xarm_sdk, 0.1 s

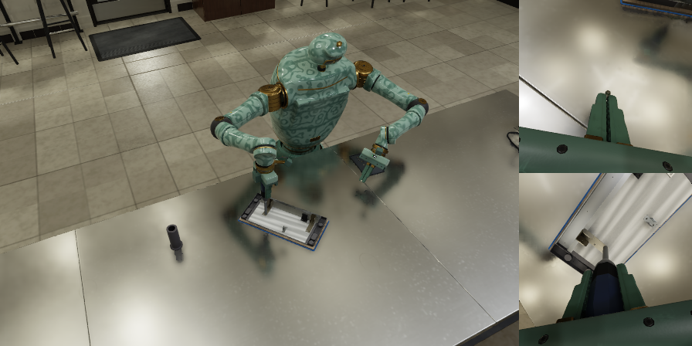R 552 -457 148, 0 0 -100, 100 2 0, 30. L 577 -16 52, 24 -62 -75, -90 -43 7, 2. Base. Camera 1472 -873 1192, -67 29 -68, 41 91 -2
right.set_servo_cartesian([551.9, -457.3, 148.2, 179.8, 0.0, 91.1])
right.set_gripper_position(230)
left.set_servo_cartesian([576.9, -15.9, 51.6, 175.0, -41.4, -61.3])
left.set_gripper_position(12)
base.move(0.0, 0.0, 0.0)

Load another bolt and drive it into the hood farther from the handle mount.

right.set_servo_cartesian([551.8, -457.9, 144.3, 180.0, 0.0, 91.0])
right.set_gripper_position(0)
left.set_servo_cartesian([582.0, -25.5, 54.9, 179.0, -43.5, -72.1])
left.set_gripper_position(1)
base.move(0.0, 0.2, 0.0)
